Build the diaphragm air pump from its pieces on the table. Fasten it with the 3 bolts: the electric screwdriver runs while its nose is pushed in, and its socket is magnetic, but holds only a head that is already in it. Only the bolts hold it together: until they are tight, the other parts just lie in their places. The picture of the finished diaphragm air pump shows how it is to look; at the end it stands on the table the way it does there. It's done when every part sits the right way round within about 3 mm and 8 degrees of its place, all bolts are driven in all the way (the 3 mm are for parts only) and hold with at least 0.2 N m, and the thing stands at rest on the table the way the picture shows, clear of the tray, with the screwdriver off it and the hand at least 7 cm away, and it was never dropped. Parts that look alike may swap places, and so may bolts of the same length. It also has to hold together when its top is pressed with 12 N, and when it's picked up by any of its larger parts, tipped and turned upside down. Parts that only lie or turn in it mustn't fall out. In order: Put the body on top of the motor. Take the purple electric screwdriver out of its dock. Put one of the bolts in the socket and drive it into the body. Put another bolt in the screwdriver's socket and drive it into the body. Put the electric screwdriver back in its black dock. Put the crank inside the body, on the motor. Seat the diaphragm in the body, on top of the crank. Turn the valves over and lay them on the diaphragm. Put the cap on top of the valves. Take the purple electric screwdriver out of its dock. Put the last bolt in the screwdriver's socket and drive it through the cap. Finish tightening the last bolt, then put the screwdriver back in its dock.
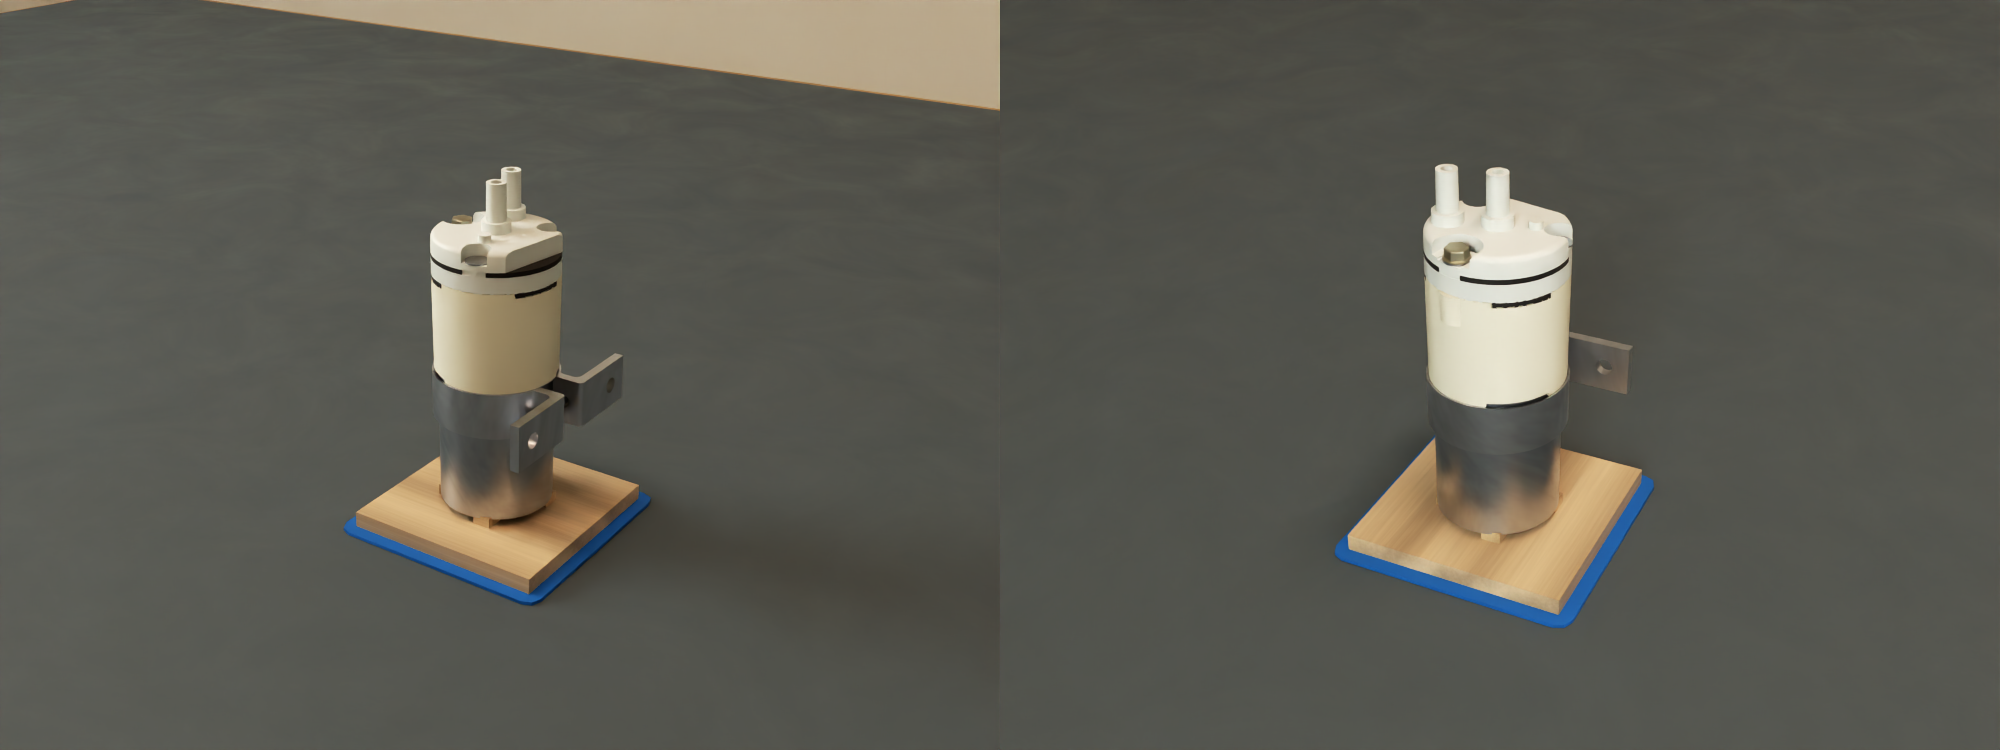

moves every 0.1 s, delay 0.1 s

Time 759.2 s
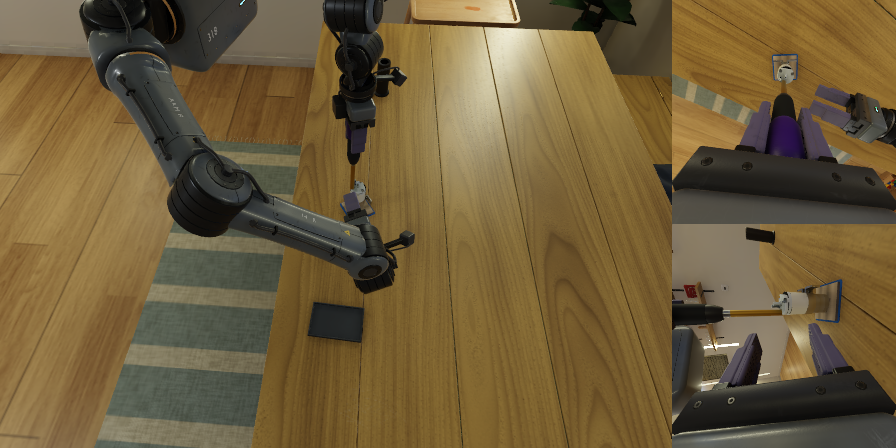C554 R510703406489531594530592473060e454624352 L510671424500600499523500403035e529592493

L500506500
hold
L500499500
hold
L500506500
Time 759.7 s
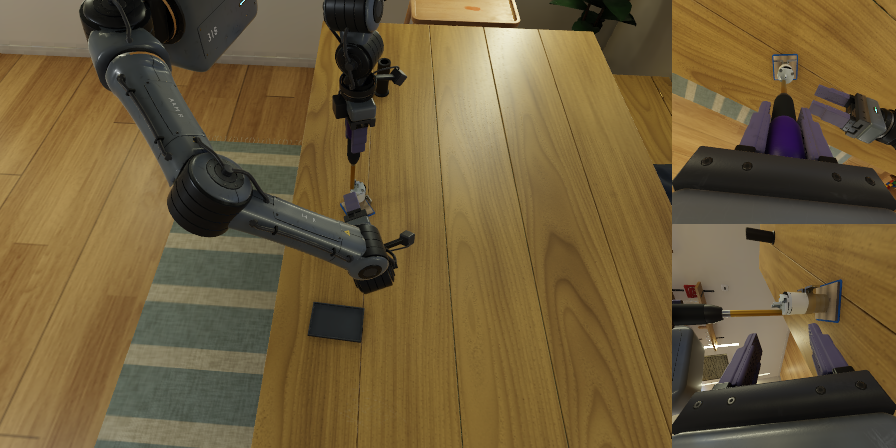C554 R510703406489531594530592473060e454624352 L510671424500600499523500403035e529592493

hold
L500499500
hold
L500506500
hold
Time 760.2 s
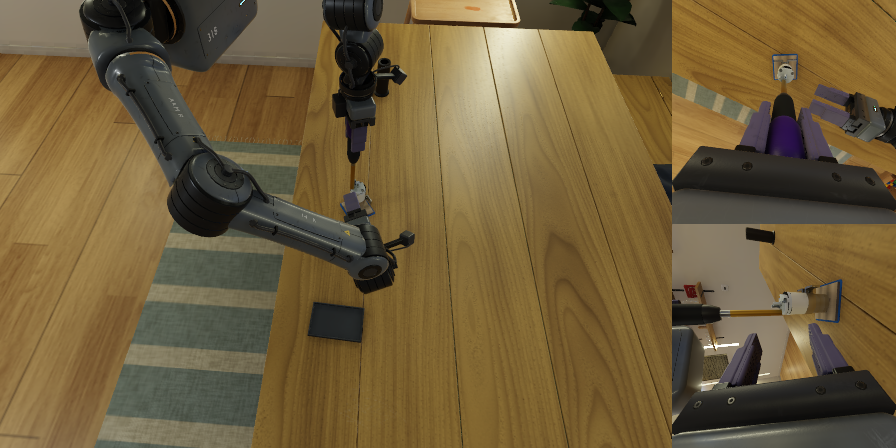C554 R510703406489531594530592473060e454624352 L510670424500600499522499403035e529592493

L500499500
hold
L500506500
hold
L500499500
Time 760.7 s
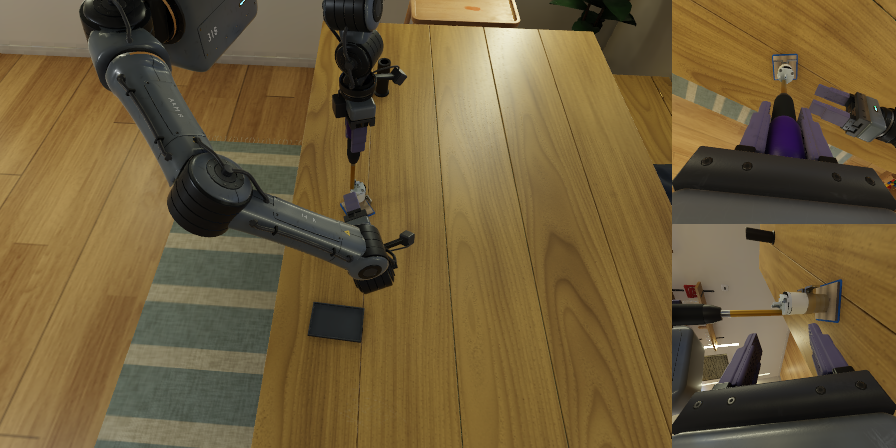C554 R510703406489531594530592473060e454624352 L510671424500600499522499403035e529592493

hold
L500506500
hold
L500499500
hold
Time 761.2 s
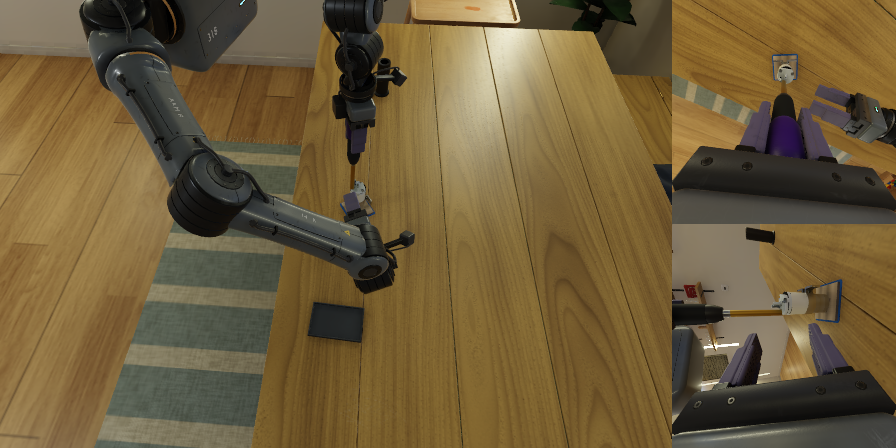C554 R510703406489531594530592473060e454624352 L510671424500600499523500403035e529592493

L500506500
hold
L500499500
hold
L500506500
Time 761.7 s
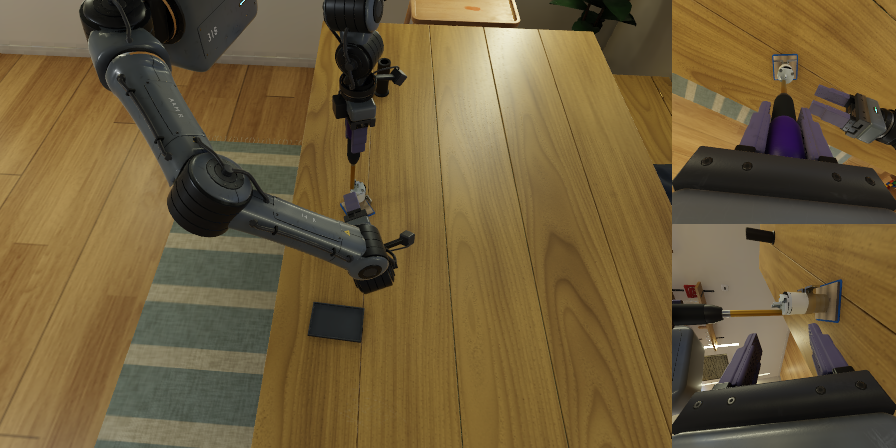C554 R510703406489531594530592473060e454624352 L510671424500600499523500403035e529592493

hold
L500499500
hold
L500506500
hold
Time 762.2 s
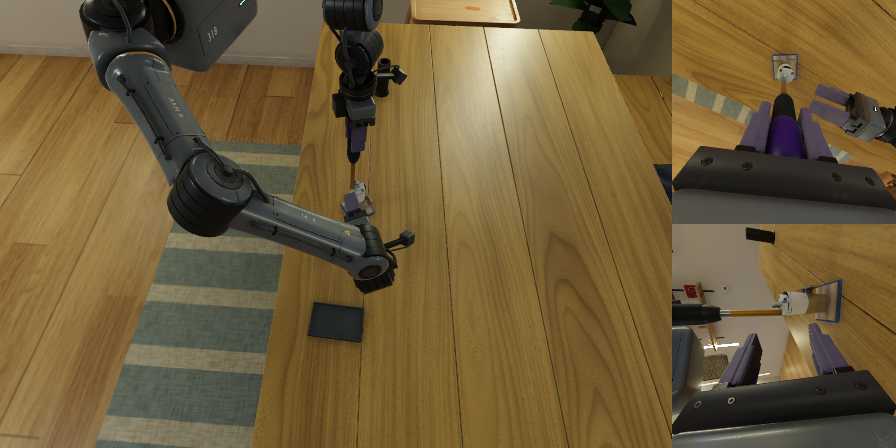C554 R510703406489531594530592473060e454624352 L510670424500600499522499403035e529592493

L500499500
hold
L500506500
hold
L500499500
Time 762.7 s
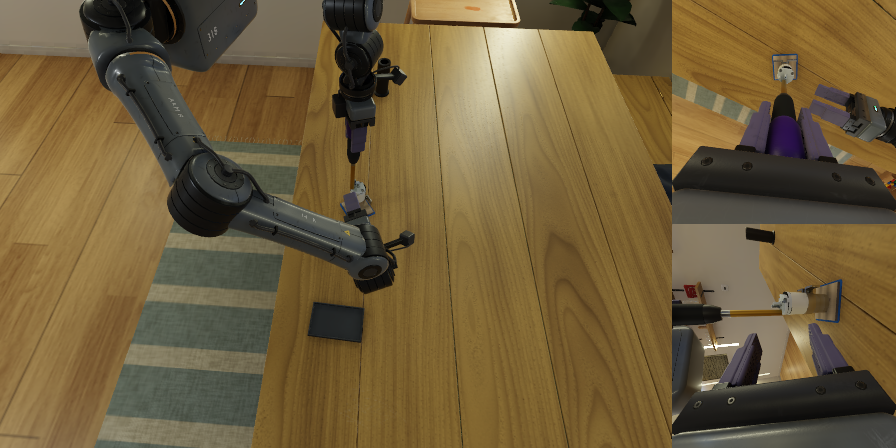C554 R510703406489531594530592473060e454624352 L510671424500600499522499403035e529592493

hold
L500506500
hold
L500499500
hold
